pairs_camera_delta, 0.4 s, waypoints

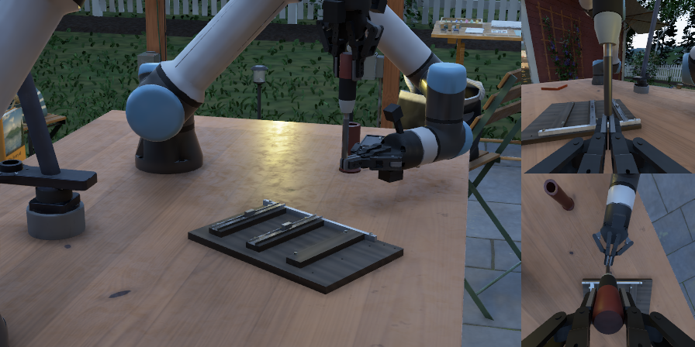R 157 -194 1497, 2 94 33, 72 22 -66, 31. L 172 -21 1566, -81 18 -55, -58 -26 77, 2. Camera 1324, 0 -95 -31

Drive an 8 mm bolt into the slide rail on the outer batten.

R: position x=+0 y=-2 z=-1 rotation rx=-0.3 ry=+0.0 rz=+0.3 grip=-21 | L: position x=+0 y=-1 z=+0 rotation rx=-0.2 ry=-0.1 rz=+0.2 grip=-2
